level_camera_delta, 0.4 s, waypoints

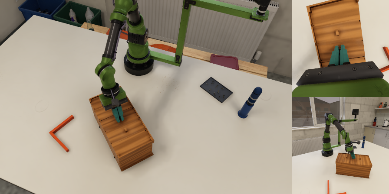R -102 848 495, 18 92 -35, -88 -1 -48, 7. Camera 1014, 1 82 58, 100 -1 0

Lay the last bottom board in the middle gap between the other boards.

R503501503499500500517
